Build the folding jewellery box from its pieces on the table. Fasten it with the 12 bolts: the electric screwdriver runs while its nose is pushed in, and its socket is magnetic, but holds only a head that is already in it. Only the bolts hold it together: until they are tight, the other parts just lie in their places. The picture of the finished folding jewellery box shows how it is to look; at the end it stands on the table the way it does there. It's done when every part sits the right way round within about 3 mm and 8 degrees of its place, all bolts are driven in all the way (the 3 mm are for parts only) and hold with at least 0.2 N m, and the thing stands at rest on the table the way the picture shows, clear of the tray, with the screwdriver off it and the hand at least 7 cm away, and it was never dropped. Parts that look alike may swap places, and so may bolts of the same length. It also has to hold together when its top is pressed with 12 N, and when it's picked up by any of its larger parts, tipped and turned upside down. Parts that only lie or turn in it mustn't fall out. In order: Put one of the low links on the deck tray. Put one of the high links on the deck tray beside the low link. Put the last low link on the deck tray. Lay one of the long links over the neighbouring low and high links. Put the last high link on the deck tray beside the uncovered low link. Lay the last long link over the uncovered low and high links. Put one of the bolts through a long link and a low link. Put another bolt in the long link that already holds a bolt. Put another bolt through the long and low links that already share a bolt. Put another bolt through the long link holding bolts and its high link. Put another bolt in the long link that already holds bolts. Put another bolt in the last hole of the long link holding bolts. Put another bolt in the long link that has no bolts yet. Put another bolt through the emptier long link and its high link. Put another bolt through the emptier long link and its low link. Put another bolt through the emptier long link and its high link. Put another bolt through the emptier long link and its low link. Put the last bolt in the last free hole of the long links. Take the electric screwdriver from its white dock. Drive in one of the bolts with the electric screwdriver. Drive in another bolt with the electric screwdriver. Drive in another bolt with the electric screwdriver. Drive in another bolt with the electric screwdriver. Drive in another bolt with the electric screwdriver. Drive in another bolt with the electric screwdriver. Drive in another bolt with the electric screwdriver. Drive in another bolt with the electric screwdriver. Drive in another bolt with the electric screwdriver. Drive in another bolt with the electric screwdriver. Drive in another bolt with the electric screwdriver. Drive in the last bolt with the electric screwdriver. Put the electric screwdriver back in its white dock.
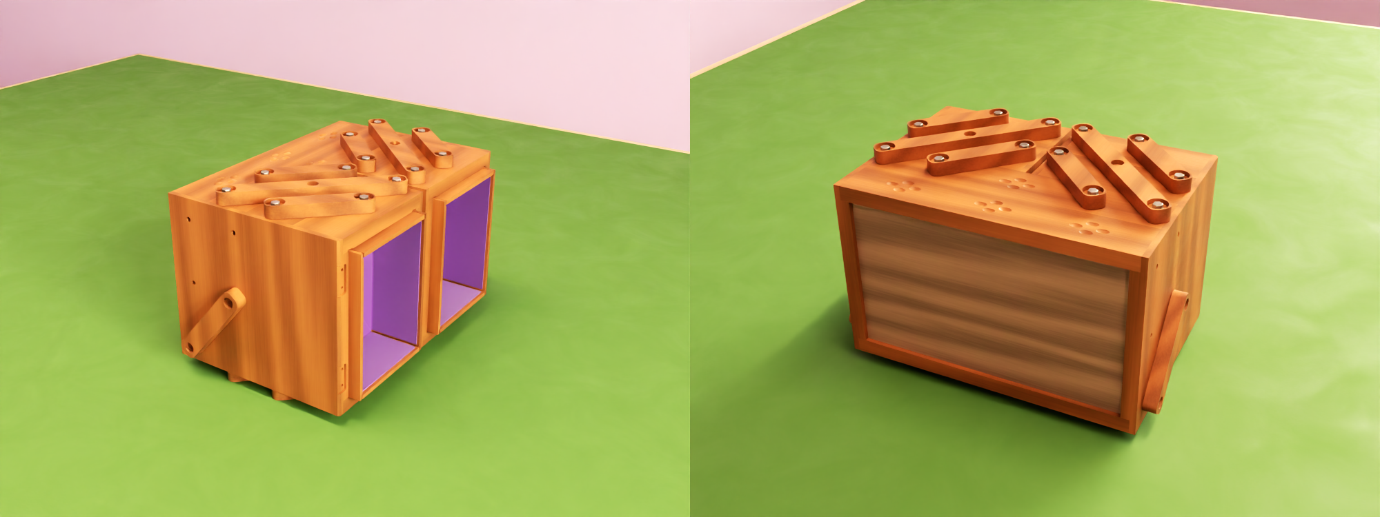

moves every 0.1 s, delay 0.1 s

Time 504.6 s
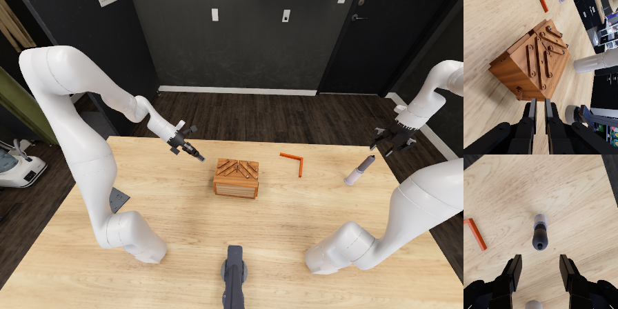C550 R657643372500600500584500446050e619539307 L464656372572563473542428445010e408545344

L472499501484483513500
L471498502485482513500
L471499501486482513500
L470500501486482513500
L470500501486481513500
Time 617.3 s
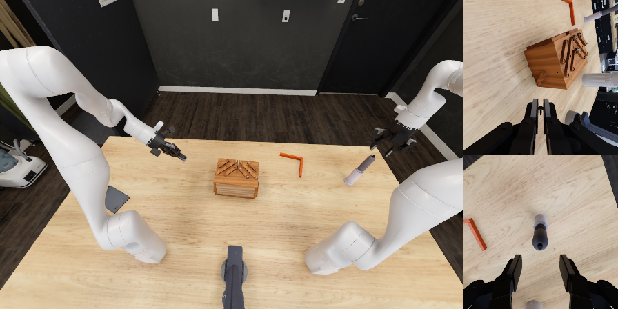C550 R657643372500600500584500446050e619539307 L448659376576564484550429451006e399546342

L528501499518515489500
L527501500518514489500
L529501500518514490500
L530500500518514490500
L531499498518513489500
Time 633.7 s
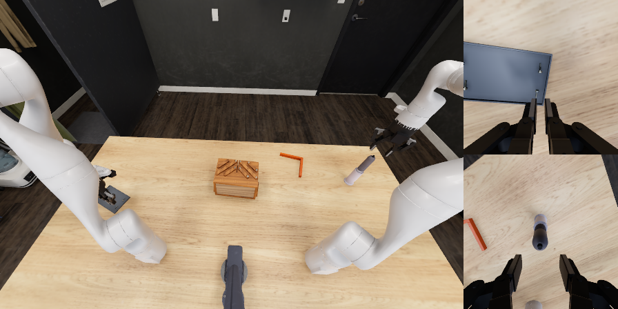C550 R657643372500600500584500446050e619539307 L361693336507600494594491468010e388543329

L497508496e494504505
L500504499
hold
hold
hold
hold
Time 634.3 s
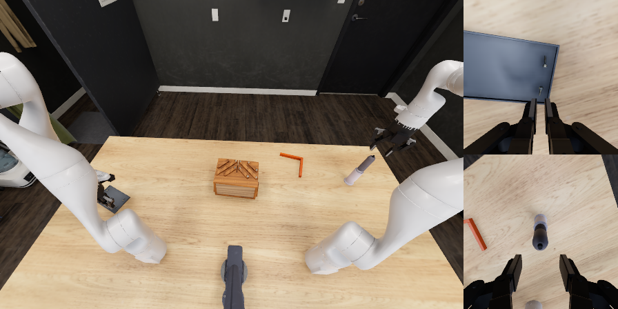C550 R656643372500600500584500446050e619539307 L360695335507600494594492467010e386544330

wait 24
L501502504500502498500
L503504509501505495500
L504507510501506494500
L504509509500506494500
L503511506
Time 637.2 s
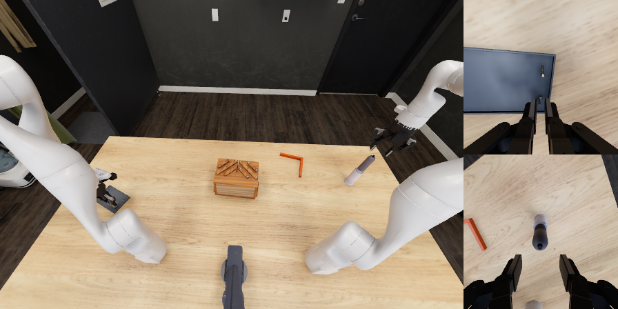C550 R657643372500600500584500446050e619539307 L362698338514599494590485460010e381547333

L501509503
L501507501
L500505501
L498503501500497504500
L496501502500493509500
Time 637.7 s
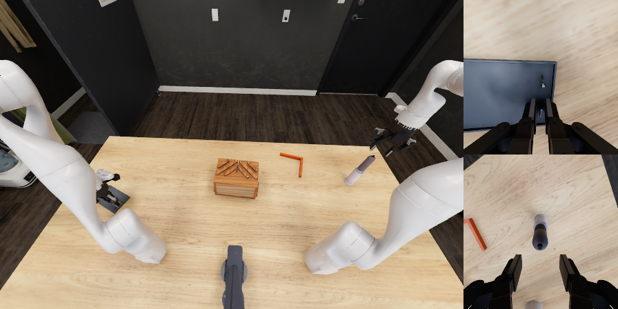C550 R657643372500600500584500446050e619539307 L362702339513599493591485461010e379549335

L498501502501494508500
L499502500
L500502499500500501500
hold
hold
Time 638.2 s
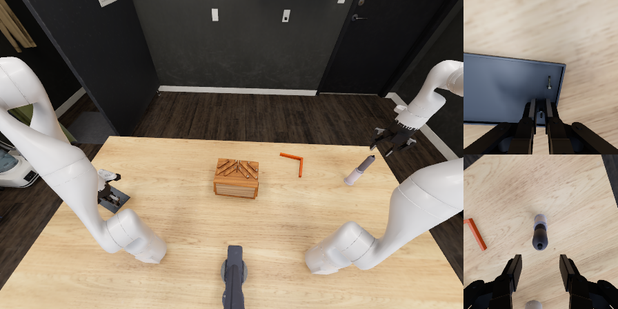C550 R657643372500600500584500446050e619539307 L361702340506600495594492465010e382548336

L500501499499500500490
hold
hold
hold
hold
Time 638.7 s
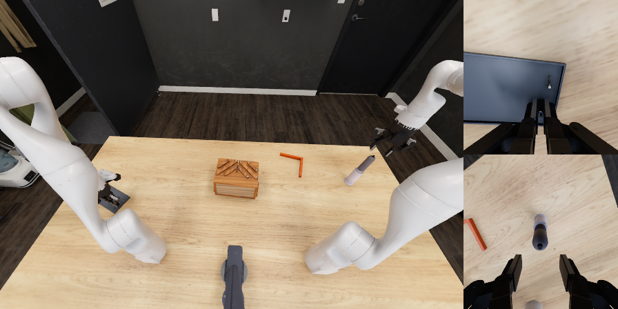C550 R657643372500600500584500446050e619539307 L361702340506600494594492466006e382548336

hold
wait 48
L500496500
L501490500
L506479507501501499500
L514471515500502498500
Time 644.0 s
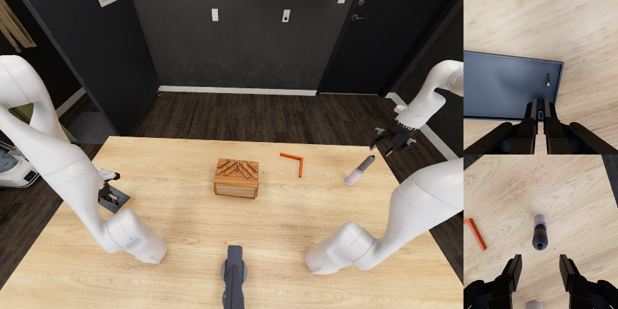C550 R657642372500600500584500446050e619539307 L363698340507600495593492465006e386545334

L519465522499505496500
L524465524498508493500
L526464525499512490500
L526465526500514488500e510495495
L528465527500515486500
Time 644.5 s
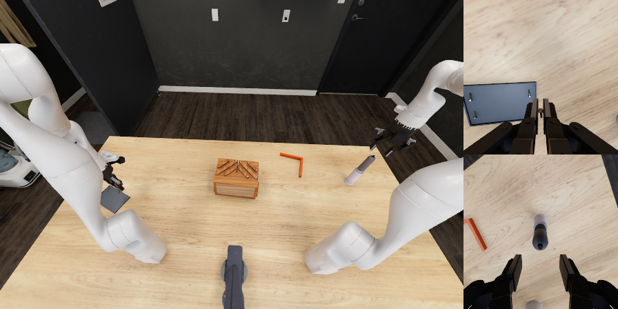C550 R657642372500600500584500446050e619539307 L374679353518598492585481450006e399539328

L533467527500516484500
L538470526502517484500
L541475525503516483500
L544481525504516483500
L546485524504516483500
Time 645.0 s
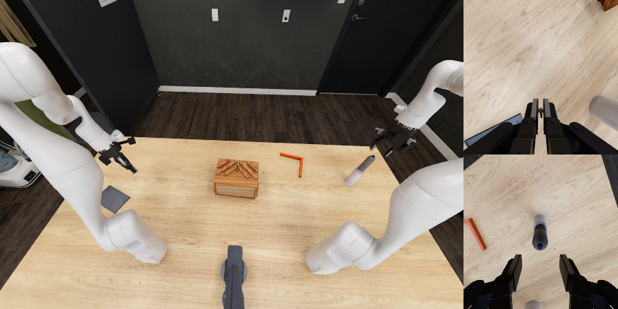C550 R657643372500600500584500446050e619539307 L394664366541591487559464428006e398540329

L549489522505515483500
L549492521506515483500
L551494519507514482500
L553494517508514482500
L554496517509513483500
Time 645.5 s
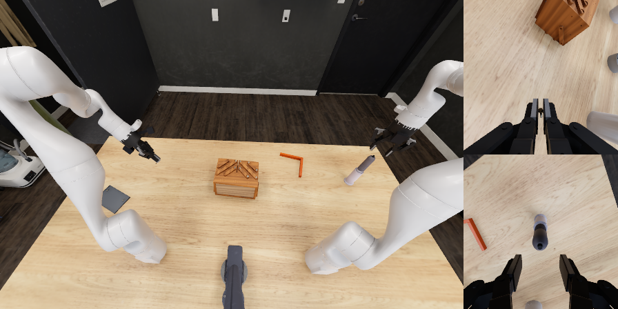C550 R657643372500600500584500446050e619539307 L420659376561577482525460412006e395544337

L554497517509512483500
L555498515509511482500
L555499512510511482500e494516523
L556500509511510482500
L556501507512509482500
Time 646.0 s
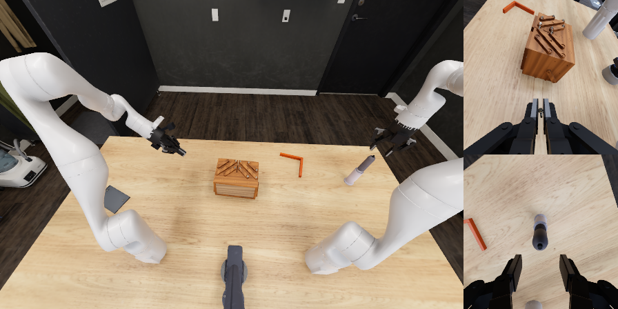C550 R656643372500600500584500446050e619539307 L449658383578559479494474404006e392552348

L556502505512509482500
L555503502512508483500
L554503498512506484500
L553503495511505485500e499521522
L550501493509503488500
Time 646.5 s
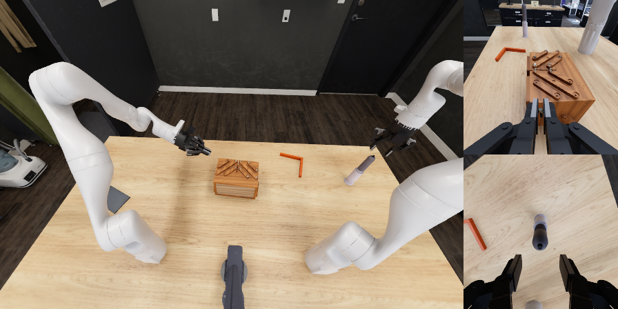C550 R657643372500600500584500446050e619539307 L477659384589539477476499403006e390563361

L547501492506502492500
L536503494
L524506496501500498500
L511508499
L504509499
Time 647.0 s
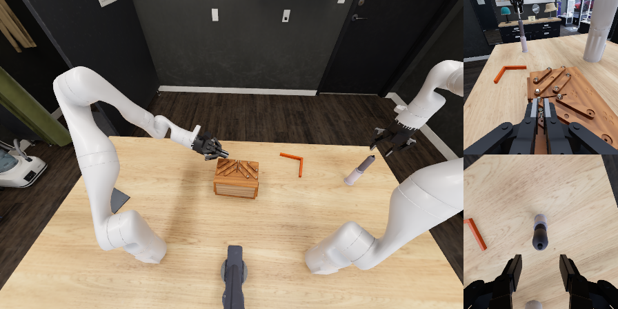C550 R657643372500600500584500446050e619539307 L494661381592533477474506404006e393569367

L500506500
L500503500
hold
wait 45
L499502500
L498504501
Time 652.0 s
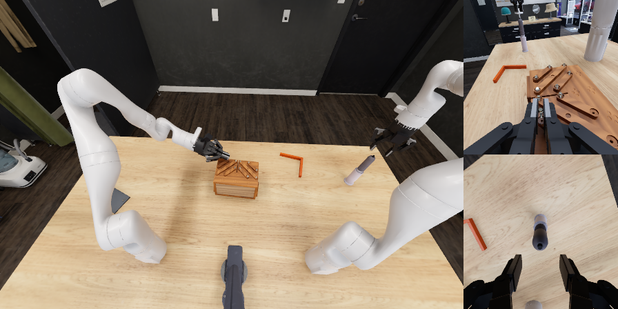C550 R657643372500600500584500446050e619539307 L494663381592533477474506404006e393570368

L499505501
L500504501
L500503500
L500503500
L501502500
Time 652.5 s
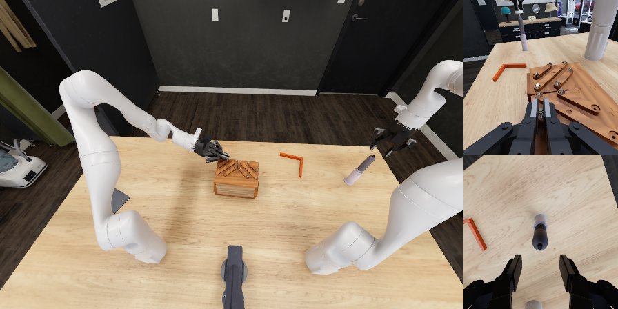C550 R657643372500600500584500446050e619539307 L494665382592533477474507404006e392572369

L502502499
hold
L502502499
L502503499
L501504500
